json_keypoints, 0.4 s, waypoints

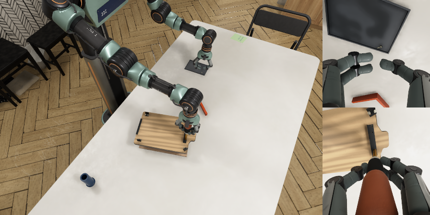R 655 -243 199, -1 -1 -100, 97 24 -1, 18, tips 0 -22 145, 12 15 146, -12 12 146. L 498 277 51, -3 -14 -99, 95 31 -8, 11, tips 0 15 129, 12 -14 131, -12 -13 131. Base. Camera 829 -682 1088, -32 45 -83, 86 52 -5
{"right": {"points": [655.7, -241.3, 319.0, 636.3, -247.5, 199.2, 673.4, -238.4, 198.8], "thumb": [0.0, -21.7, 144.5], "index": [11.5, 14.8, 146.3], "middle": [-11.5, 12.3, 145.8]}, "left": {"points": [501.6, 294.0, 169.3, 512.6, 281.6, 49.4, 483.2, 272.0, 51.8], "thumb": [0.0, 14.7, 129.1], "index": [11.5, -13.6, 130.5], "middle": [-11.5, -13.4, 130.7]}, "base": [0.0, 0.0, 0.000]}

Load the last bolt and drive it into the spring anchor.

{"right": {"points": [656.0, -240.7, 325.4, 644.1, -245.3, 205.6, 666.6, -239.8, 205.4], "thumb": [0.0, 9.4, 129.5], "index": [11.5, -11.3, 132.3], "middle": [-11.5, -11.7, 133.7]}, "left": {"points": [501.3, 294.4, 169.3, 512.3, 281.9, 49.4, 483.0, 272.3, 51.8], "thumb": [0.0, 14.6, 129.9], "index": [11.5, -13.6, 131.3], "middle": [-11.5, -13.0, 131.0]}, "base": [0.2, -0.2, 0.000]}
